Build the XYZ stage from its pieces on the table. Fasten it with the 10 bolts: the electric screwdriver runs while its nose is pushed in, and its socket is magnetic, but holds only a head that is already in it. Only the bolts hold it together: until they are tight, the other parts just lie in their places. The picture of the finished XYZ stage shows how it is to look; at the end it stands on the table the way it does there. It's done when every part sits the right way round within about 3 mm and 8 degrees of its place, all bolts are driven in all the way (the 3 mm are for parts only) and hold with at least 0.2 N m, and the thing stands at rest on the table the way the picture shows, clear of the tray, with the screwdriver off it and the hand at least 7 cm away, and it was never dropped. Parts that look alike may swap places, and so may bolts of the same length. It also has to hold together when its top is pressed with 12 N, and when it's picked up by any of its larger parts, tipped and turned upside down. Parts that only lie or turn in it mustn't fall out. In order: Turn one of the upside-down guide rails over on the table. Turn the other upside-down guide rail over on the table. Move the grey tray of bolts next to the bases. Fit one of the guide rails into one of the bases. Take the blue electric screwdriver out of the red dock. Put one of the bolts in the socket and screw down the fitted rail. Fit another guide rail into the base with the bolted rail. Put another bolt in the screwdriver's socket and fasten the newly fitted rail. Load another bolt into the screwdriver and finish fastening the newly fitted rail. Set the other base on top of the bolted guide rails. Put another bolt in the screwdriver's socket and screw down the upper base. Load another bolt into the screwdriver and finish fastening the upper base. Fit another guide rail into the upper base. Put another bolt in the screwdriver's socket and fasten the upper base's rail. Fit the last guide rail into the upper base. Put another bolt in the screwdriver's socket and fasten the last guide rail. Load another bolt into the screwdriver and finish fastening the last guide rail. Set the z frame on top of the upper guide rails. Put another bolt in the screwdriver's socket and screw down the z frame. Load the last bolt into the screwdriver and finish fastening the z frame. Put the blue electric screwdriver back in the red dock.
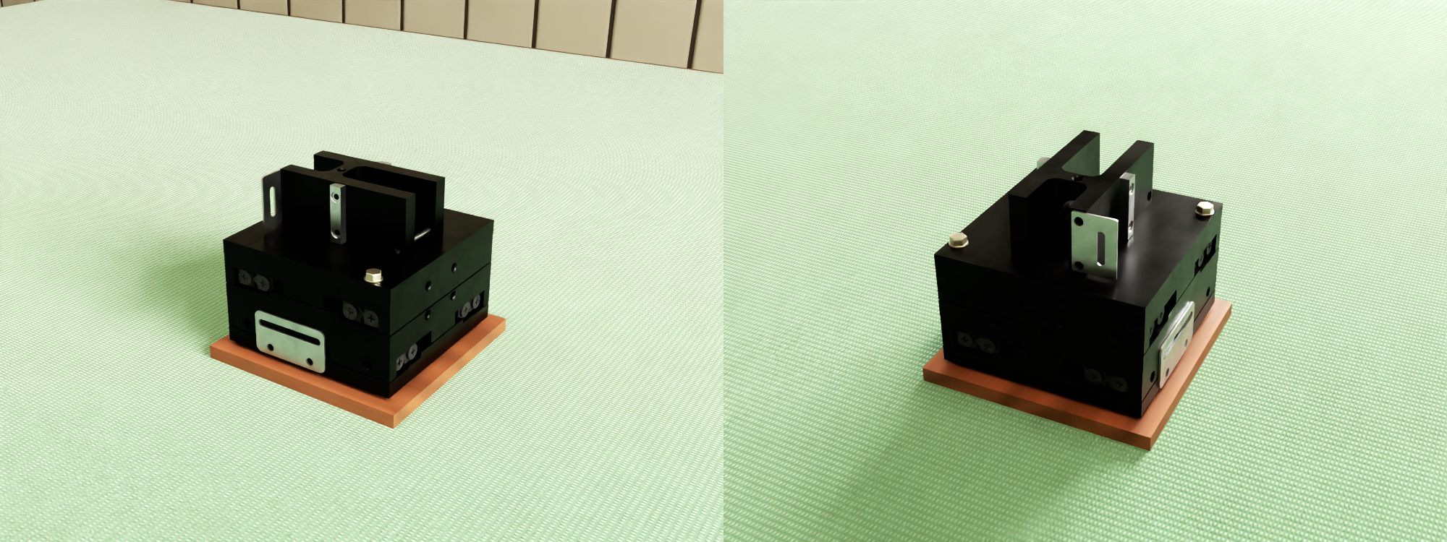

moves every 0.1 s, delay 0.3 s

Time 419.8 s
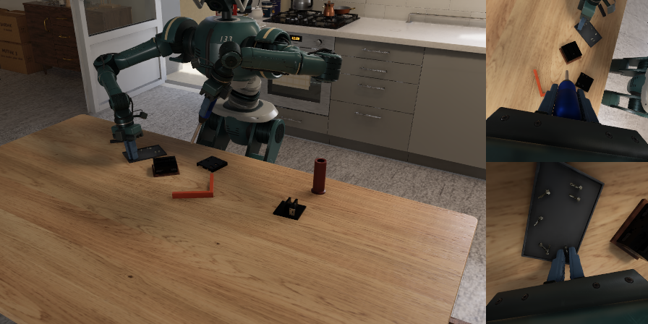C527 R398697648514599492585484450010e360629723 L469633602463588530542487590035e562597603

R499501500506500511500
R500500501504500508500
hold
hold
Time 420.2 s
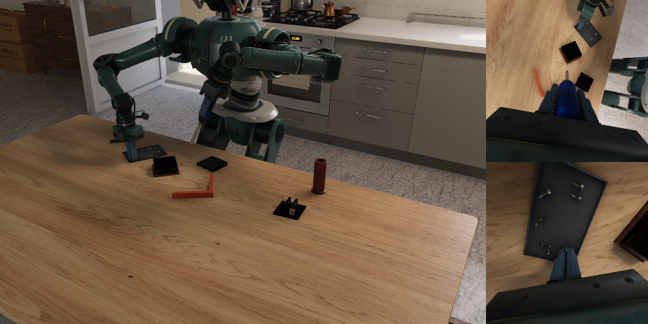C527 R397698648504600498586495449004e362629717 L469633602463588530542487590035e562597603

R500500500500500500495
hold
hold
hold
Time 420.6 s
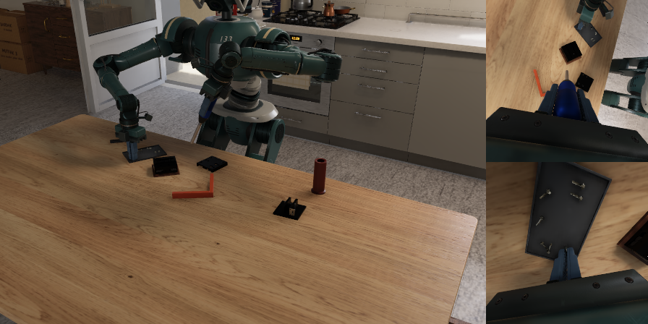C527 R397698649499600500586501449004e362629716 L469633602463588530542487590035e562597603

hold
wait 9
R500498500 L498500502
R500493501 L493501505
R501487500499504497500 L485504511
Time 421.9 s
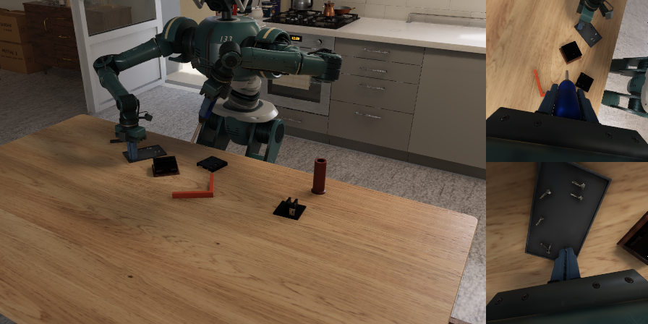C527 R397698649499600500586501449002e362629716 L469633602463588530542487590035e562597603

R503484498498511493500 L475507517
R507485496497520487500 L468510522
R510490495497528482500 L465510524
R512493494498533477500 L464510524
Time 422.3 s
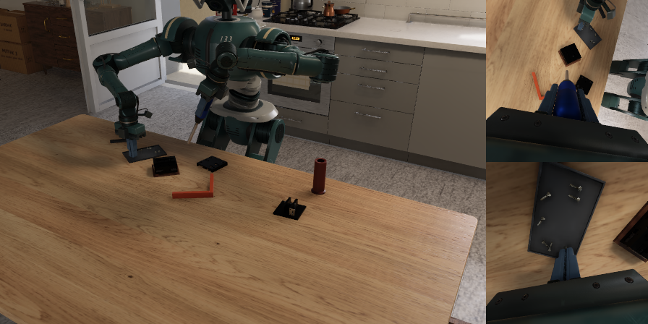C527 R397694649502600499584498445002e361628716 L465634605463588530542487590035e560597602

R512493492500535475500 L462510525500500501500e464496492
R512493492502534474500 L462510525
R513492493504532473500 L464509526
R513492493507531472500 L466510526
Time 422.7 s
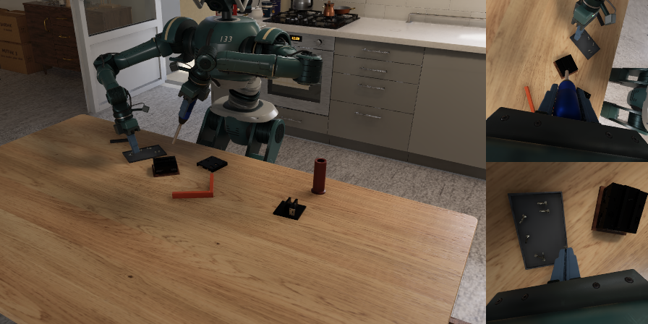C527 R402689645531594489544475413002e360630725 L447640617463588530542487590035e543596597

R512491493510530471500 L467510525
R511492494512527470500 L472508520
R511492494513524470500 L480504513
R509493495512520474500 L489502507
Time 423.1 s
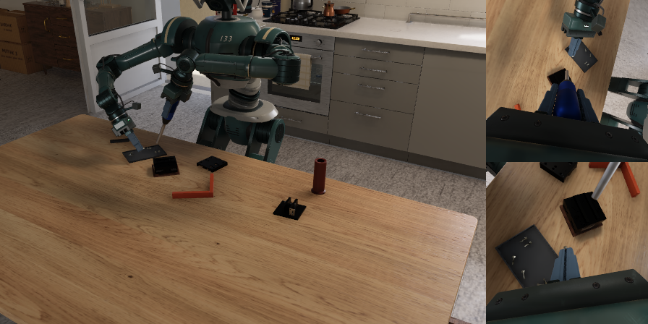C527 R406686642555580478496476403002e361632729 L434644626463588530542488590035e531596596

R506495496509513481500 L496500502
R503497498505507489500
R502498499502503496500
hold
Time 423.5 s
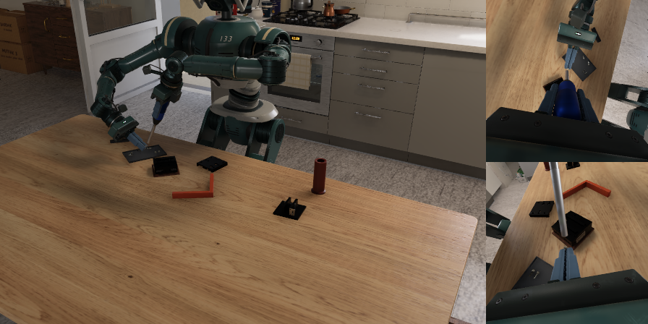C527 R410683640575559469460503409002e363637733 L426646631463588530542488590035e521597596

R500500500500500500500
hold
hold
hold
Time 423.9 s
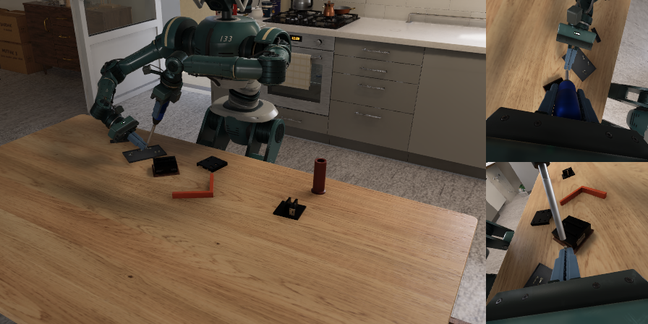C527 R410683640577555467456509411002e363638734 L426646631463588530542488590035e520597596

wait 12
L500500501
L497502502
L495505503
L495505502
L498504501
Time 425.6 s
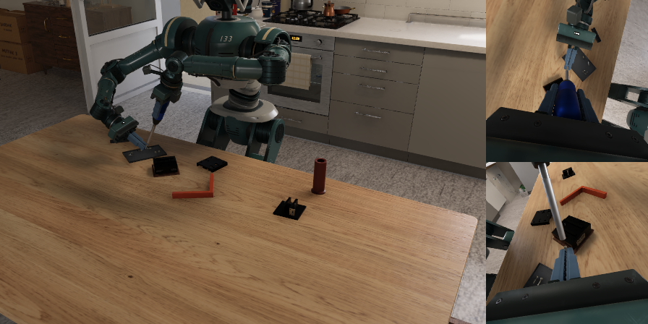C527 R410683640577555468456509411002e363639733 L426646631463588530542488590035e520597596

L499503501
L499502501499502501500
L498501500495512504500
L498500500490523507500e498501500
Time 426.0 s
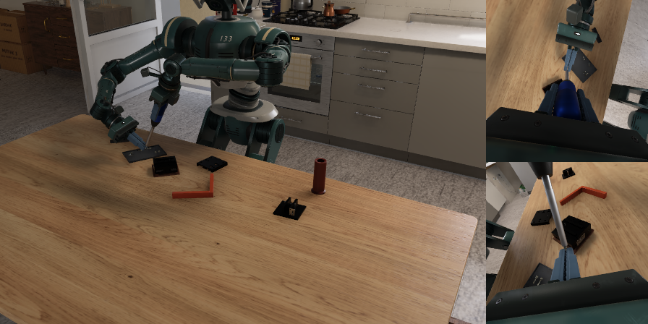C527 R410683640577555468456509411002e363639733 L425649632463588530542488590035e518598596

L499500501487529509500
R501499500 L500501501487530510500
L501501500487530510500
L500500500487530509500
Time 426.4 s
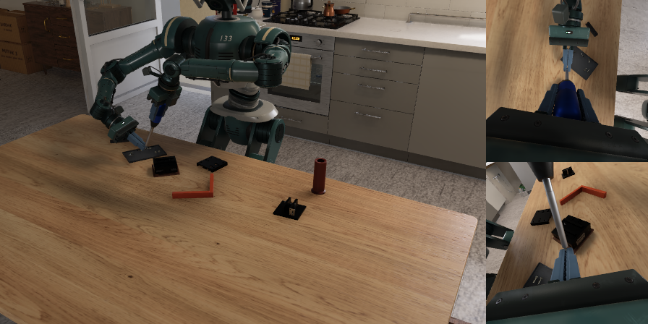C527 R410683640577555468456509411002e363638734 L424649632464588529562499578035e518599596

L499500500487530509500
L499501500487530509500
L499501500487530510500
L500500501486529510500
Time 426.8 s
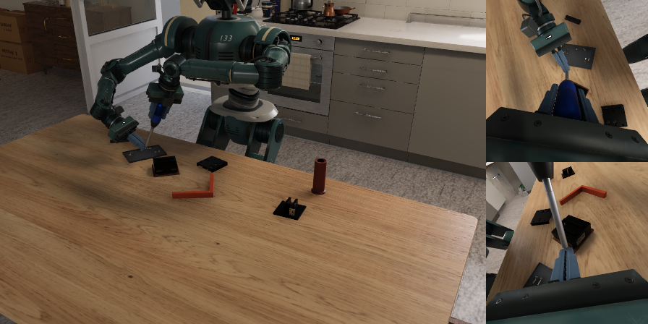C527 R410683640577555468456509411002e363638733 L425649632465589528590524537035e518601596

L500499502486529510500e500499500
L500500501487530510500
L500501500488530509500
L500501499488528509500
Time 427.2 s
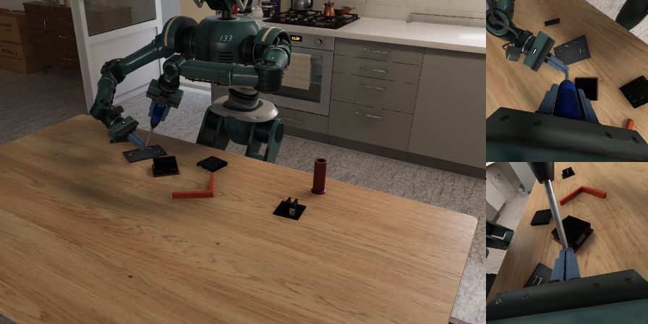C527 R410683640577555468456509411001e364638733 L425649632465590526593537496035e518603596

L500500500492518506500
hold
L499499501
hold
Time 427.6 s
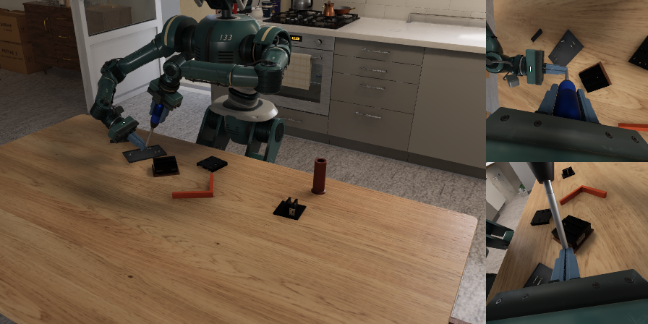C527 R410683640577555468456509411002e364638733 L425650632464590525576544451035e518604596

hold
hold
hold
hold
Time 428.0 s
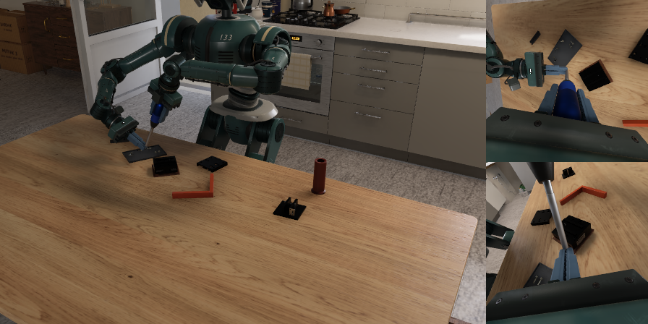C527 R410683640577555468456509411002e364638733 L425650632464590524576543451035e518603596

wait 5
R501501500500500500514
R501501500500500500507
hold
hold
R499500500
hold
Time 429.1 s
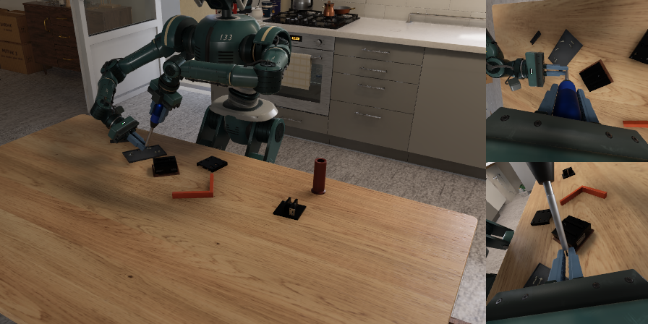C527 R410683640577555468456509410008e364638733 L425650632464590525575544451035e518603596

hold
hold
hold
hold
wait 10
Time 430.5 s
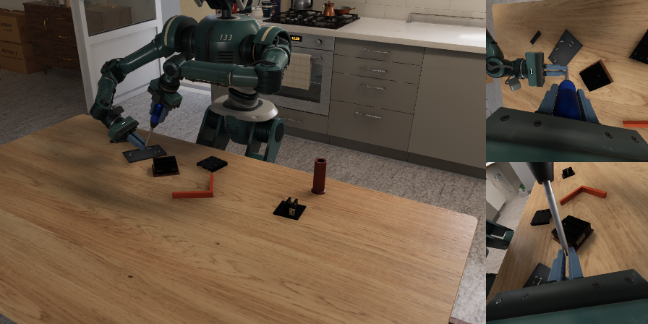C527 R410683640577555468456509411008e364638733 L425650632464590525575544451035e518604596

hold
hold
hold
hold
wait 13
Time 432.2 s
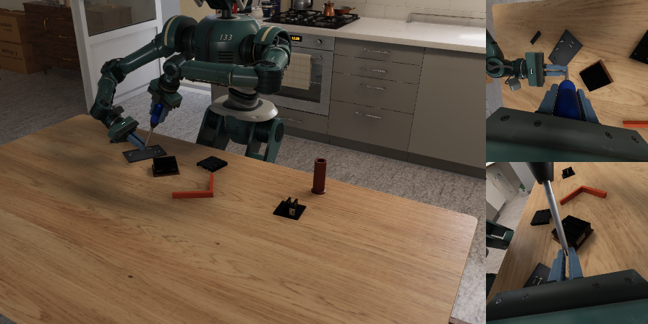C527 R410683640577555468456509411008e364638733 L425650632464590525575544451035e518604596

hold
hold
hold
hold
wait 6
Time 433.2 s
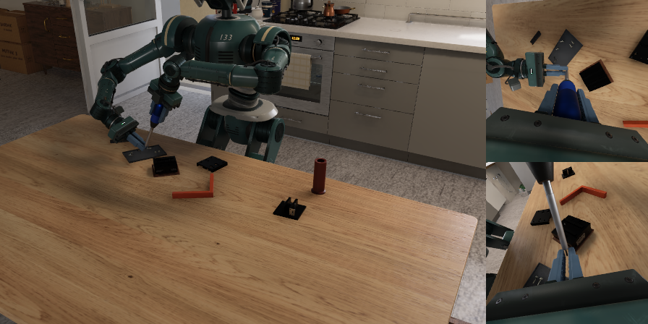C527 R410683640577555468456509411008e364638733 L425650632464590525575544451035e518604596

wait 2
R499499501 L501497499
R498498502 L503494498
R498497499499499501500 L508488494
R501497495499496502500 L516482489
R510498486499491503500 L521479485
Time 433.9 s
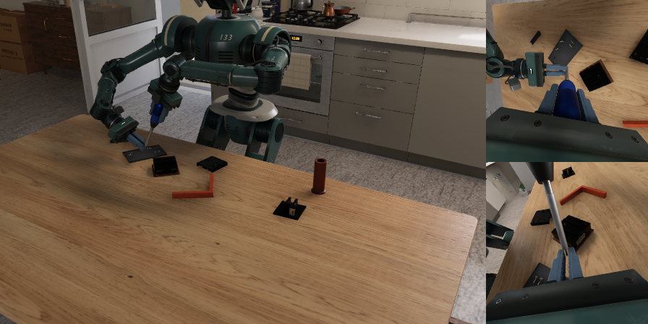C527 R410683640577555468456509411008e364638734 L425649632464590525575544451035e518603596

R521500477498486505500 L523481484
R527502472498484505500 L517488487499500499500
R526505473498485505500 L507495496498500497500
R519506480498488504500 L494503508494500490500
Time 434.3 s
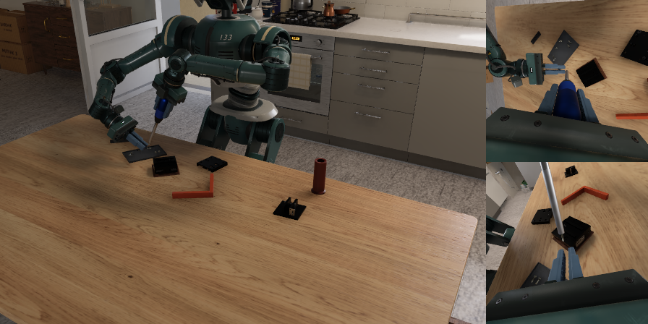C527 R412682636578557474464506407008e365639724 L432642627464590524575544451035e527600595

R510506489 L483511518488500482500
R503505496500498501500 L478515523484500478500
L478517522484500478500
L483516516488500484500
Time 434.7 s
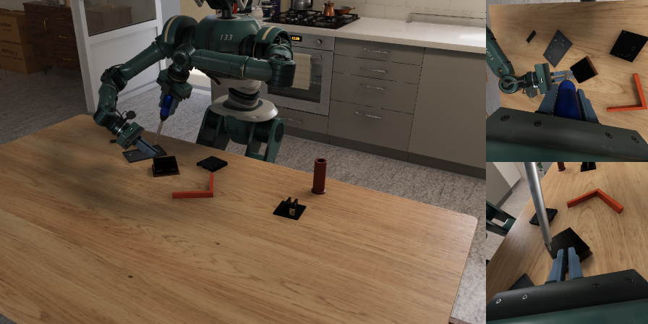C527 R422684626578561488484501401008e370640709 L433641627473594519579533449035e517596596

L491512509493500491500
L497507503497500497500
hold
L500500501
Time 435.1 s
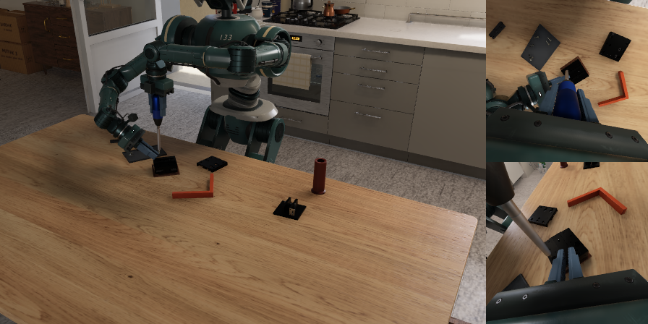C527 R423685626578562489484502401008e371640708 L426648634500600500584500445035e496591603

hold
hold
hold
hold
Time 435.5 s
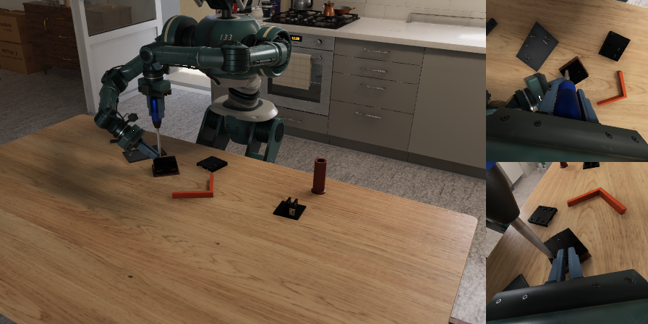C527 R423685626578562488484502401008e371640708 L425650635502600498584497445035e493591605

hold
hold
hold
hold
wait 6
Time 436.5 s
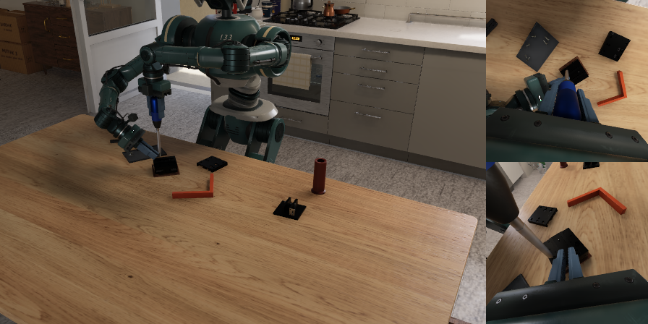C527 R423685626578562488484502401008e371640708 L425650635502600498584497445035e493591605

hold
hold
hold
hold
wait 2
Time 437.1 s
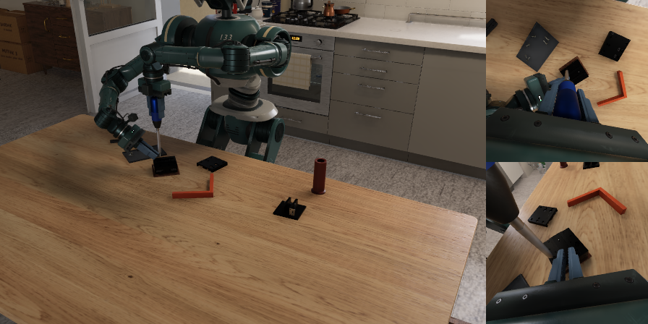C527 R423685626578562488484502401008e371640708 L425650635502600498584497445035e493591605

hold
hold
hold
hold
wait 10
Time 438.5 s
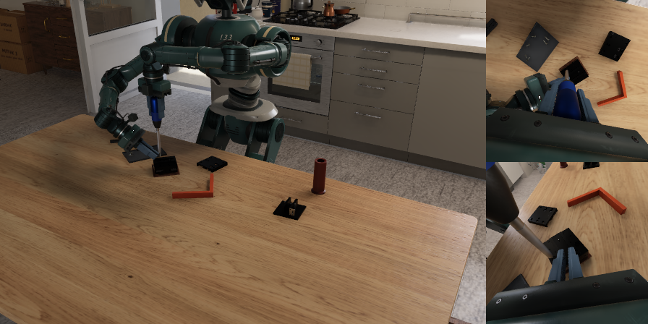C527 R423685626578562488484502401008e371640708 L425650635502600498584497445035e493591605

hold
hold
hold
hold
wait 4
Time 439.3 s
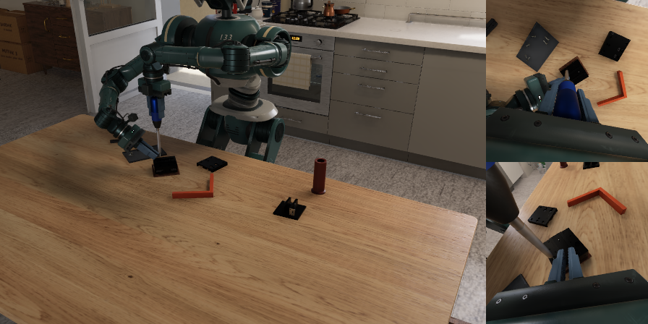C527 R423685626578562488484502401008e371640708 L425650635502600498584497445035e493591605

hold
hold
hold
hold
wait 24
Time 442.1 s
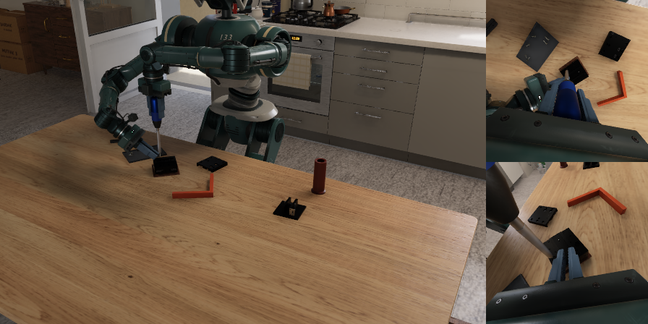C527 R423685626578562488484502401008e371640708 L425650635502600498584497445035e493591605

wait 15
R500502500 L500501500
R500503501 L501503500
R500504501 L501504500500500499500
R500504500 L501503500
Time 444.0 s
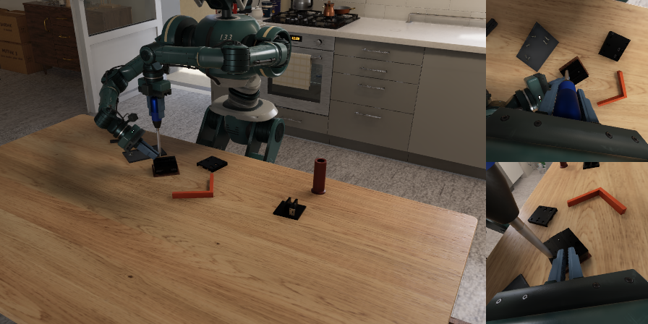C527 R423685626578562488484502401008e371640708 L425650635502600498584497445035e493591605

R500503500 L500502501
R500502500 L499502501
L499502500
L500501500
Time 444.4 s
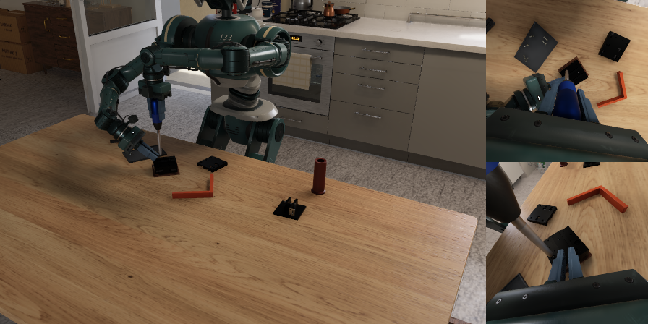C527 R423686626578562488484502401008e371641708 L425652635503600498584496445035e493592605

R500502501 L501501500
hold
L500501500
L500502500
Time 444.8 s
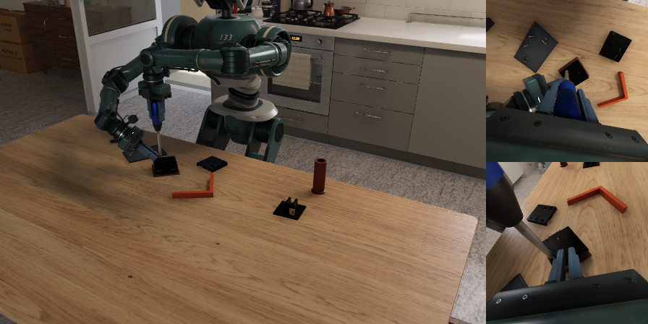C527 R423686626578561488484501401008e371641708 L425653635503600498584496445035e493592605

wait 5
L500500500
L499499500
L499498500
L499499500e500496500
hold
L500501500
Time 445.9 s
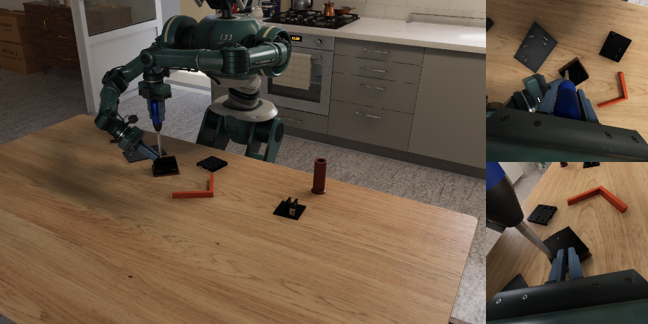C527 R423686626578561488484502401008e371641708 L425653635503600498584496445035e493593605

L501502500
hold
L501500500
hold
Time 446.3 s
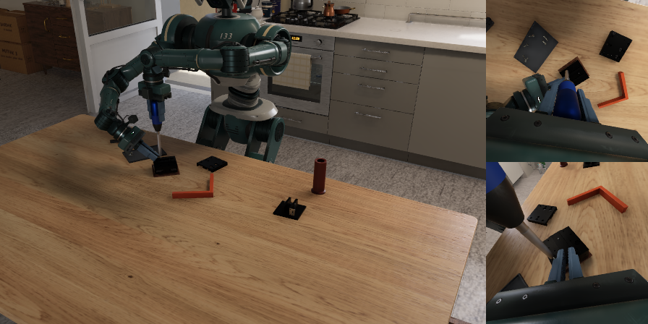C527 R423686626578561488484502401008e371640708 L425653635503600498584496445035e493592605

hold
hold
hold
L500500500
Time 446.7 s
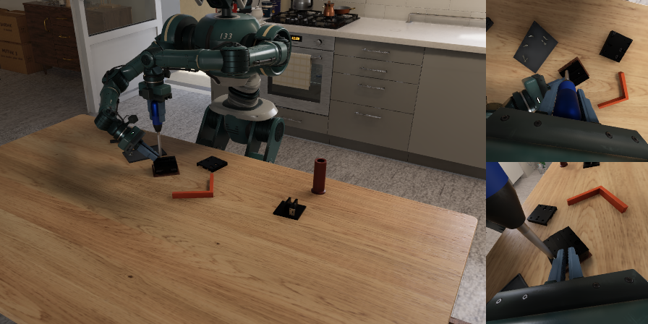C527 R423686626578561488484502401008e371640708 L425653635503600498584496445035e493592605

L500503500
L500505500
L500506500500501500500
L500505500
L500505500
L500505500501501499500
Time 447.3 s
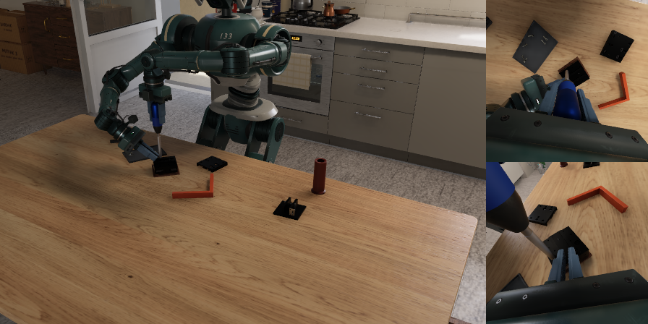C527 R423686626578561488484502401008e371640708 L425655635503600498584496445035e493593605

hold
L500504500500501500500
L501505500500501500500
hold
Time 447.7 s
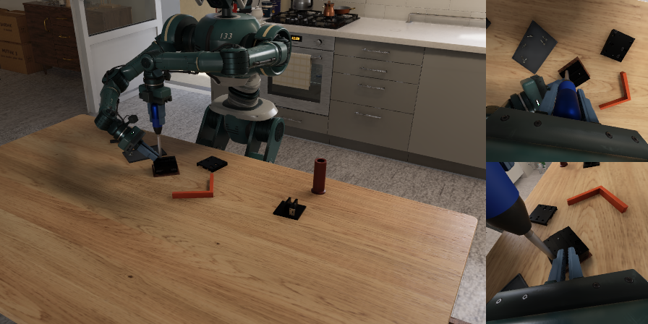C527 R423686626578561488484501401008e371640708 L425656635503600498583496444035e493593605

hold
L500504500501501499500
L500505500
L500505500500501500500
